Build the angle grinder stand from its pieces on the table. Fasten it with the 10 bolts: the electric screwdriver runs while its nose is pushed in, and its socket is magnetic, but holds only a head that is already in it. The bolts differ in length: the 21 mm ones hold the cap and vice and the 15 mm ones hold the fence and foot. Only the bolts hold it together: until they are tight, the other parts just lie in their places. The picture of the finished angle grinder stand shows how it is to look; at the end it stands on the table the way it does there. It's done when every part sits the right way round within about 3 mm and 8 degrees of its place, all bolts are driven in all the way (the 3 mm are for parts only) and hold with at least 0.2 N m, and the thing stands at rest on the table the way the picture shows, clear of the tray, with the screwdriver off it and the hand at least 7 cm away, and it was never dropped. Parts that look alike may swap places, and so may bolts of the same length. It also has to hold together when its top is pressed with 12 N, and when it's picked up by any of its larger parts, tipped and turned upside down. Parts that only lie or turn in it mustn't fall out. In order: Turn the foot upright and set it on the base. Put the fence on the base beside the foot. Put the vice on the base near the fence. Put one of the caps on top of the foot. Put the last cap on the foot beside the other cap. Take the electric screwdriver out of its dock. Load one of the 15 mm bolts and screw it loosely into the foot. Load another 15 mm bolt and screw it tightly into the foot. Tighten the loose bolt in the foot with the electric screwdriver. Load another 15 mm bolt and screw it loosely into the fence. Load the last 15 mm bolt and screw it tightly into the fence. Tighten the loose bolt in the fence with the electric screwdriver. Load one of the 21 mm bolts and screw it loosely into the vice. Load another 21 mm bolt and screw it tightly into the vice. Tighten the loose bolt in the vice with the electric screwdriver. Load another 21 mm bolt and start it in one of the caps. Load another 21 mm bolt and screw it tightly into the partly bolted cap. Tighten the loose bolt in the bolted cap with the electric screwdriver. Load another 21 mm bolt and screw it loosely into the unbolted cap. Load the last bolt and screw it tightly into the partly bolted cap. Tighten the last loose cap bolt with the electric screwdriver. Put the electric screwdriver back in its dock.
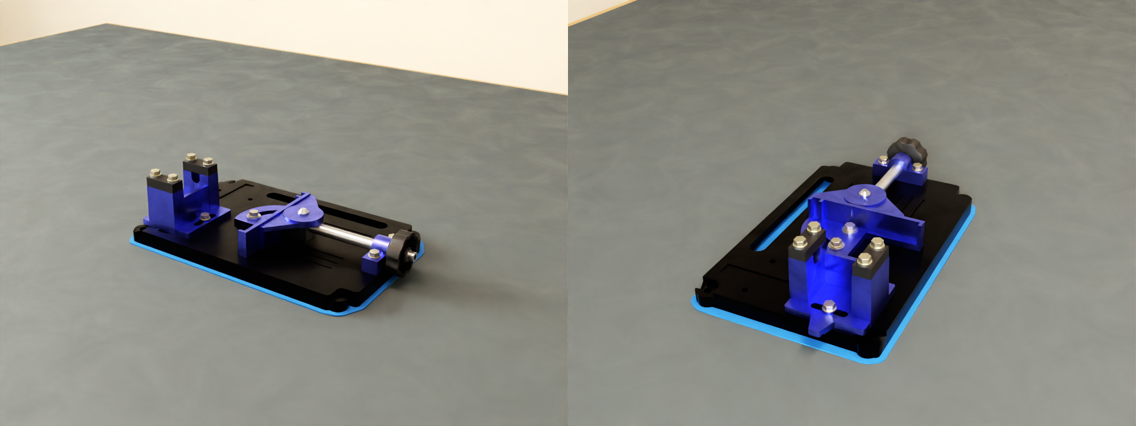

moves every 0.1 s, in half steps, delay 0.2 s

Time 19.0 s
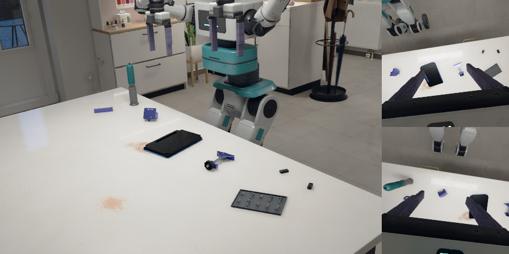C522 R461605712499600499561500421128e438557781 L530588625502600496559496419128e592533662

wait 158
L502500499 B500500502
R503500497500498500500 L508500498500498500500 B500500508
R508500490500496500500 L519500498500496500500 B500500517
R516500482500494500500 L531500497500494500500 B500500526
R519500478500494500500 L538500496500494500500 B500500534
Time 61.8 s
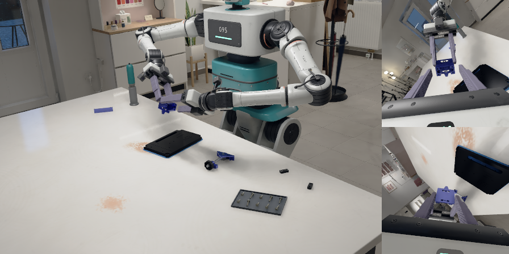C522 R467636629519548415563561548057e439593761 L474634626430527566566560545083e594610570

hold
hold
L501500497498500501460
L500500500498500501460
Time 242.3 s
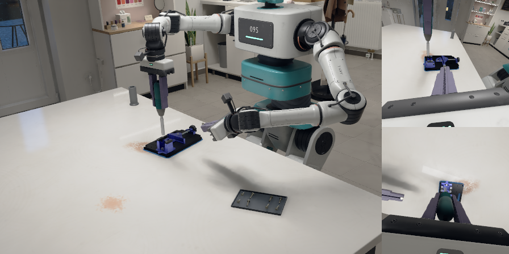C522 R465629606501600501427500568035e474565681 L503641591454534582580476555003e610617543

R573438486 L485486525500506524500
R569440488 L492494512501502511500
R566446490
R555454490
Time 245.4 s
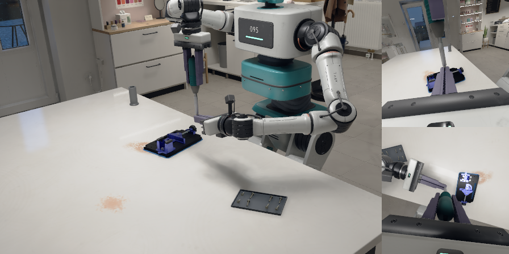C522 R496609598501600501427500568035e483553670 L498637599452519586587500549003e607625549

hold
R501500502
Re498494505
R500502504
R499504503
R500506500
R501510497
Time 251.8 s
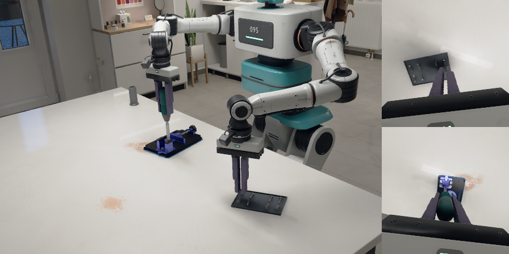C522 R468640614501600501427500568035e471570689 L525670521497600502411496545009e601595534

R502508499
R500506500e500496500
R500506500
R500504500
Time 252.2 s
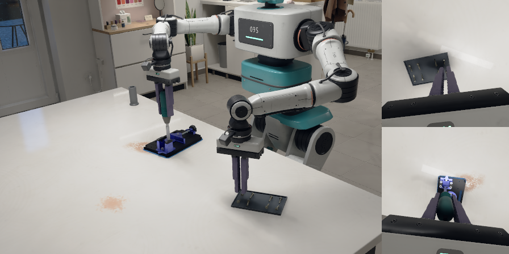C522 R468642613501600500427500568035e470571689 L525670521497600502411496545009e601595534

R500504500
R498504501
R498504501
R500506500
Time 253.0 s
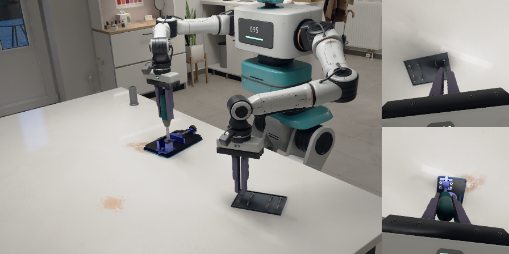C522 R468645613501600500427501568035e470572689 L525670521497600502411496545009e601595534

hold
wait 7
R497500499
R499500498
R502500499
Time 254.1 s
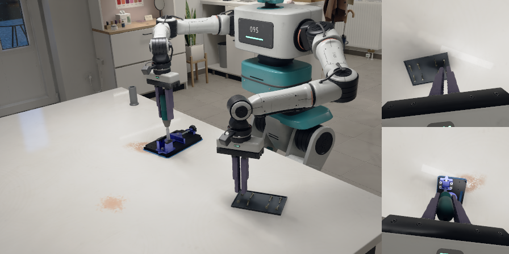C522 R468645613501600500427501568035e470572689 L525670521497600502411496545009e601595534

R504500500
R503500503
R500500504
hold
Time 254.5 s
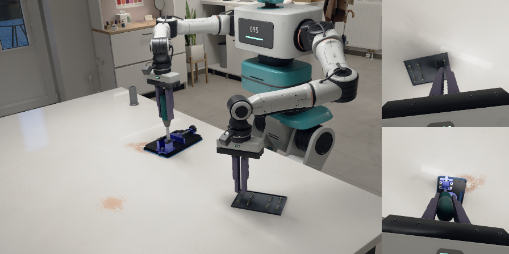C522 R468645613500600500427500568035e470572689 L525670521497600502411496545009e601595534

R497500503
R496500502
R497500499
R498500496
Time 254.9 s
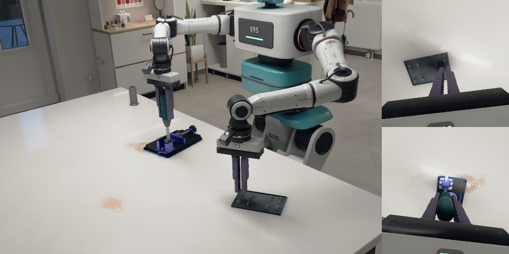C522 R468645614501600499427501568035e470572690 L525670521497600502411496545009e601595534

R500502500
R501506502
R501510502
R500512500
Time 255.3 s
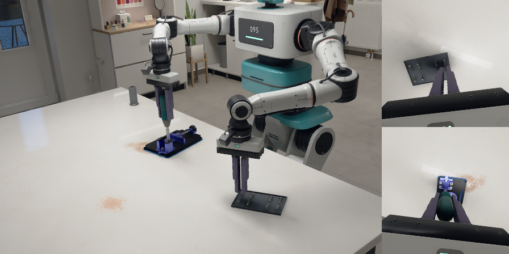C522 R468645613501600500427501568035e470572689 L525670521497600502411496545009e601595534

R500512500
hold
hold
hold
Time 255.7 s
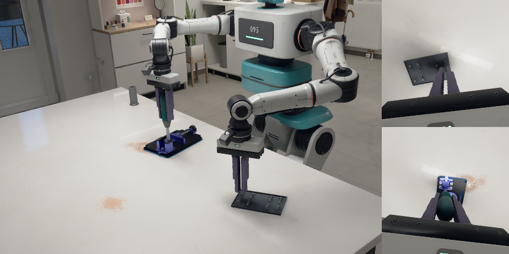C522 R468646614501600500427501568035e470573689 L525670521497600502411496545009e601595534

hold
hold
hold
R501510502
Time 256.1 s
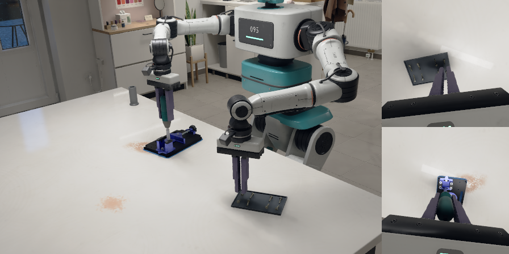C522 R468646614501600500427501568035e470573689 L525670521497600502411496545009e601595534

hold
hold
hold
R500510500
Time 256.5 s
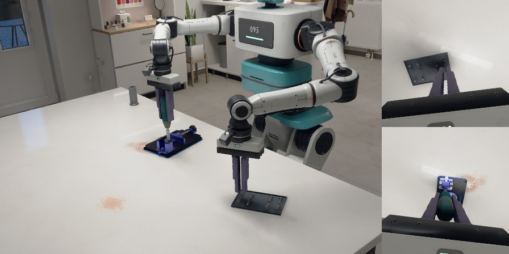C522 R468647614501600500427501568035e470573689 L525670521497600502411496545009e601595534

hold
hold
hold
R501510502
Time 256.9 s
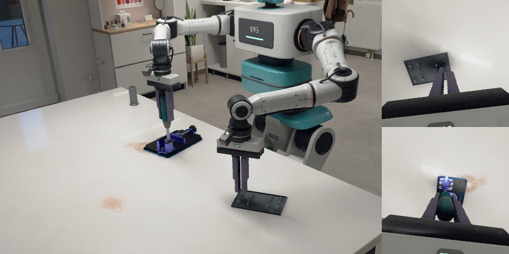C522 R468647613501600500427501568035e470573689 L525670521497600502411496545009e601595534

hold
hold
R500510500
hold
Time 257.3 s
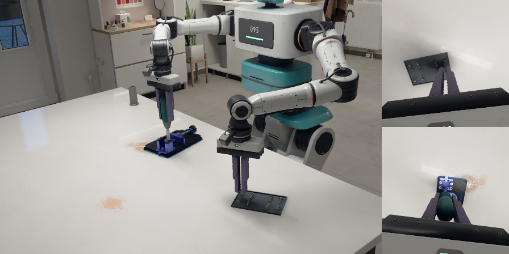C522 R468647614501600500427500568035e470573689 L525670521497600502411496545009e601595534

hold
R501510502
hold
hold
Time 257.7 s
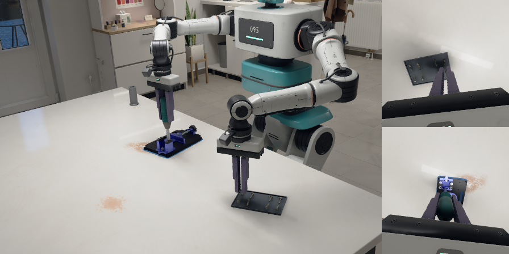C522 R468647613501600500427500568035e470573689 L525670521497600502411496545009e601595534

R500510500
hold
hold
R499510503
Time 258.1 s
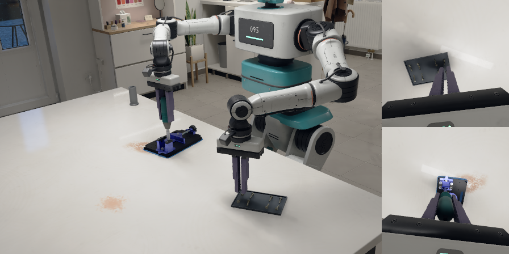C522 R468648613501600500426500568035e470573689 L525670521497600502411496545009e601595534

hold
hold
hold
Re500528500
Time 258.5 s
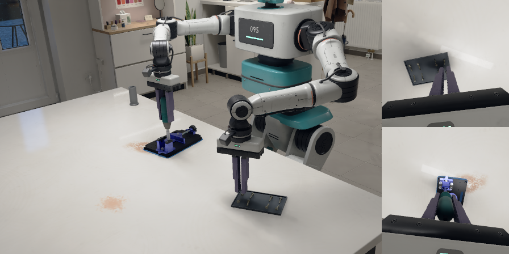C522 R468648614501600500427501568035e470573689 L525670521497600502411496545009e601595534

R500496500 Le500500500
R498482501e500500500
R498468501 Le498492501
R497458497
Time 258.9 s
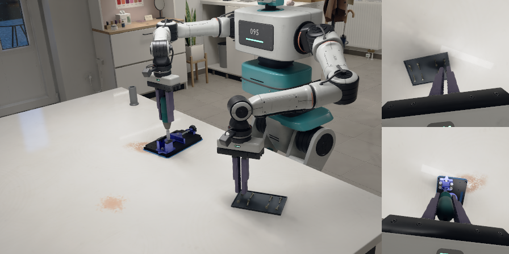C522 R468647613501600500427501568035e470575689 L525670521497600502411496545009e601596534

R489462485
R483488477
R478496471
R478500471
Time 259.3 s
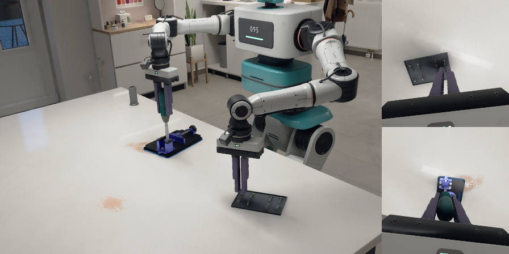C522 R466640613501600500427500568035e471572688 L525670521497600502411496545009e601595534

R484508481
R494518492
R498516496
hold
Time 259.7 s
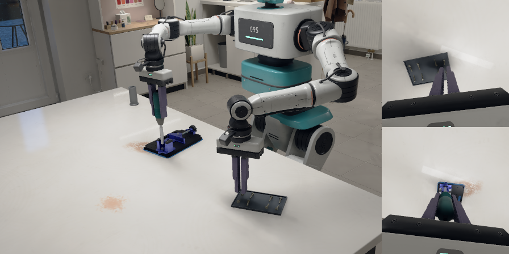C522 R462641607501600501427501568035e473572682 L525670521497600502411496545009e601595534

hold
hold
hold
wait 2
R500500500502500499500
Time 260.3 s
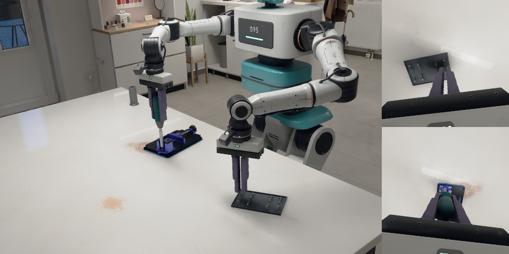C522 R462643607501600500427500568035e473574681 L525670521497600502411496545009e601595534

R500502500
R500504500
R500504500
R500504500
R500504500
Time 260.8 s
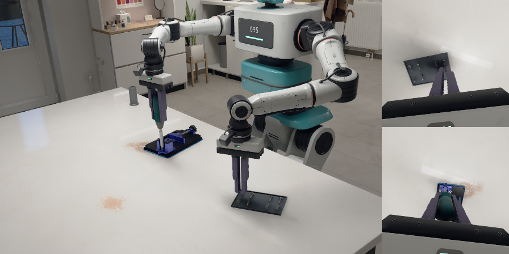C522 R462644606501600501427500568035e473574681 L525670521497600502411496545009e601595534

R500504500
R500498500
hold
hold
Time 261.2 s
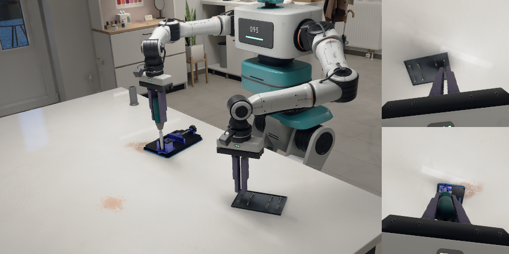C522 R462645606501600501427500568035e473574681 L525670521497600502411496545009e601595534

hold
hold
hold
hold
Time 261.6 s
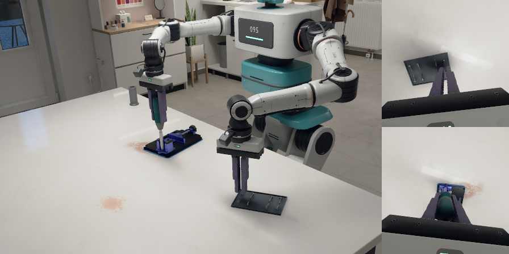C522 R462645606501600501427500568035e473574681 L525670521497600502411496545009e601595534

R498498501
R498500501
R498500501
R498502501
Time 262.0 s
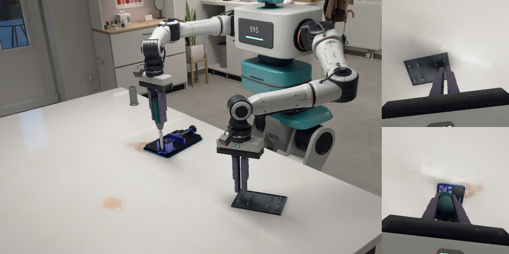C522 R462645606501600501427500568035e473574681 L525670521497600502411496545009e601595534

R498504501
R501508502
R501512502
R501514502
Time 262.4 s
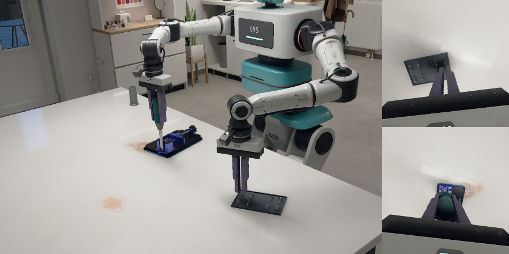C522 R461645606502600501427501568035e473575681 L525670521497600502411496545009e601595534

hold
hold
hold
hold
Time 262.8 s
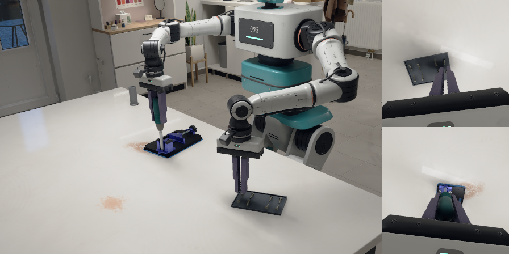C522 R462646607501600500427501568035e473575681 L525670521497600502411496545009e601595534

hold
R498510501
hold
R501510502
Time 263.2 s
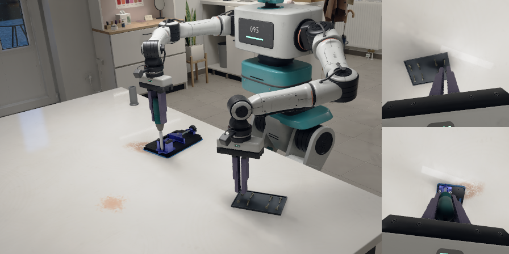C522 R462646607501600500427501568035e473575681 L525670521497600502411496545009e601595534

R501512502
hold
hold
hold
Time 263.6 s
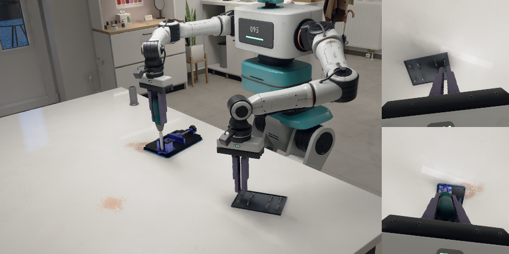C522 R462647607501600500427501568035e473575681 L525670521497600502411496545009e601595534

R498512501
hold
hold
hold
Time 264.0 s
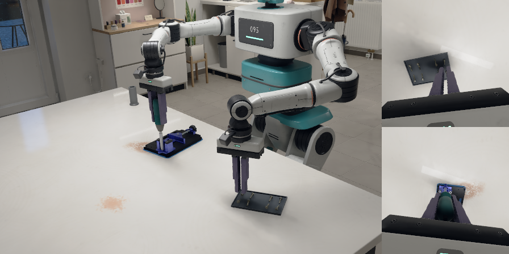C522 R462647607501600500427501568035e473575681 L525670521497600502411496545009e601595534

R501510502
hold
R499512503
hold
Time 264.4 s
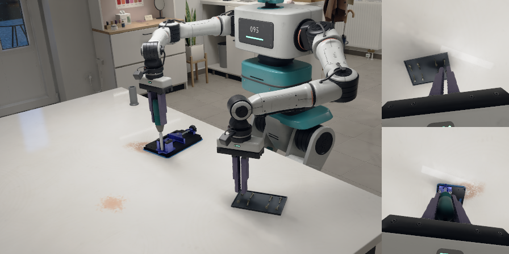C522 R462647607501600501427501568035e473576681 L525670521497600502411496545009e601595534

hold
R498512501
R498512501500502500500
hold
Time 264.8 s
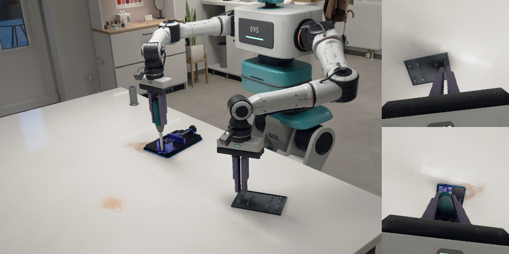C522 R462648607501600500426501567035e473576681 L525670521497600502411496545009e601595534

R501512502
R501514502
hold
R498514501
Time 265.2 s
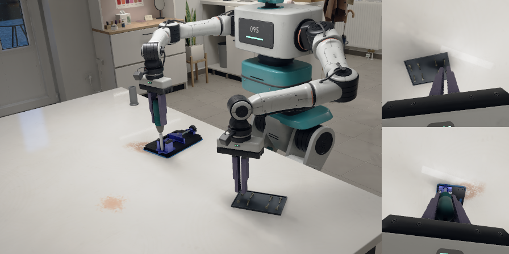C522 R462648607501600500427501568035e473576681 L525670521497600502411496545009e601595534

hold
hold
hold
hold
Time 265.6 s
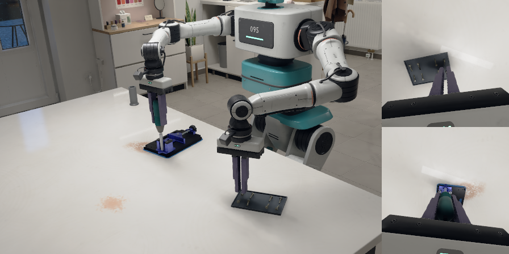C522 R462648607502600500427501568035e473576681 L525670521497600502411496545009e601595534

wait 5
Re500520500
hold
hold
hold
hold
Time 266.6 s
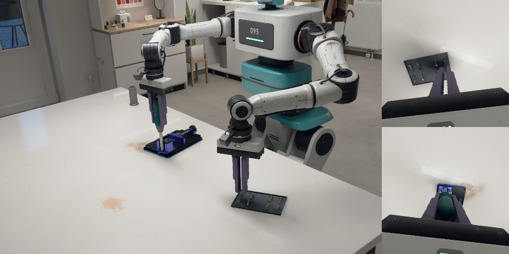C522 R462648607501600500427501568035e473578681 L525670521497600502411496545009e601596534

hold
hold
hold
hold
hold
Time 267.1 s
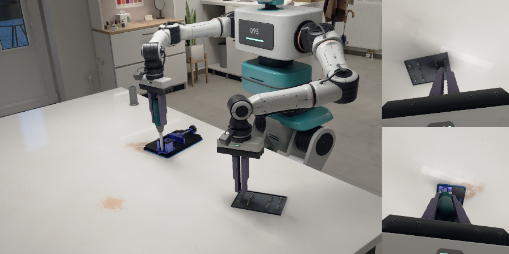C522 R462648607501600500427501568035e473578681 L525670521497600502411496545009e601596534

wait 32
L499504498502500504500
L498504496503502505500
L497504495503502507500
L497506495503502507500
L498506496505502506500
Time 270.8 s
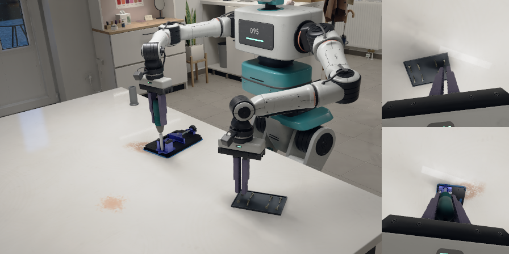C522 R462648607501600500427501568035e473578681 L525670520494600503411493545009e603596534

L497506497505500506500
L498506496503500505500
L498506496503502505500
L496504495503502507500
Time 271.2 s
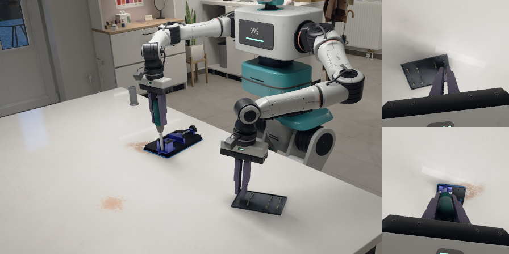C522 R462648607501600500427501568035e473578681 L525672520489599506412487545009e605596534

L497506495503500505500
L497506495502500504500
L497508495
L498508496
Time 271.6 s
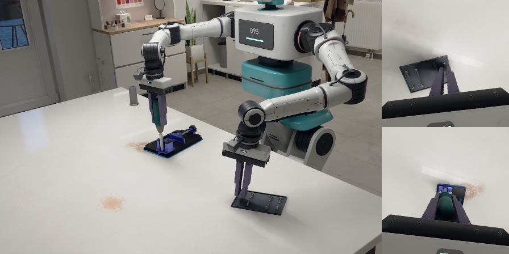C522 R462648607501600500427501568035e473578681 L524672519485598508413482546009e607597534

L498510501
L498512501
L499510498
L503506497
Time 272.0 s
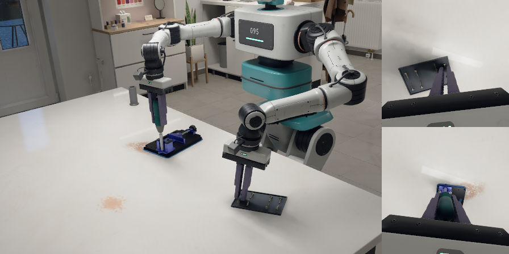C522 R462648607501600500427501568035e473578681 L524674518484598509413482546009e607597534

L504504498499500498500
L502504499496500491500
L500504500493500485500
L497506499492500484500
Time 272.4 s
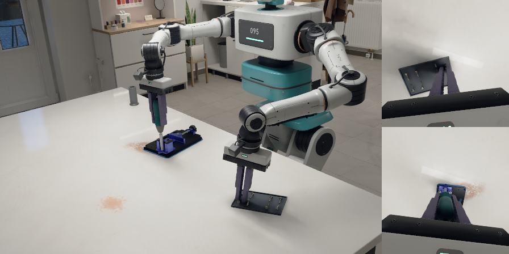C522 R462648607501600500427501568035e473578681 L525675518485599508413484546009e607598534

L499506498493500485500
L499504498494500492500
hold
hold
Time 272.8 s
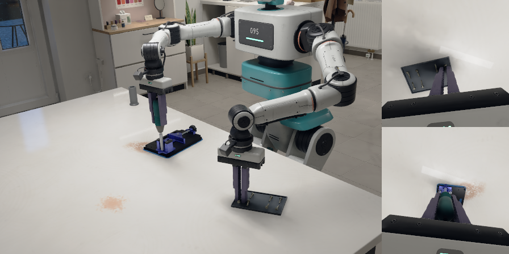C522 R462648607501600500427501568035e473578681 L525676518496600503412495547010e600598535

hold
L500502500
L500502500500500500491
hold
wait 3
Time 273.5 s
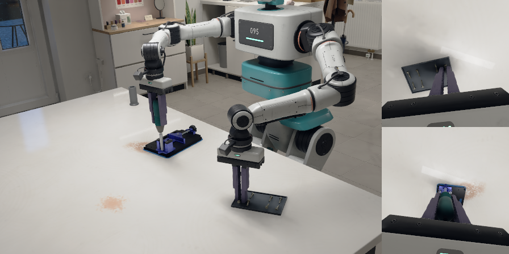C522 R462648607501600500427501568035e473578681 L525676518496600502412496547009e600598535

hold
R500504500 L499492498
R500490500 L497476499
R500470500 L492464512506510504500
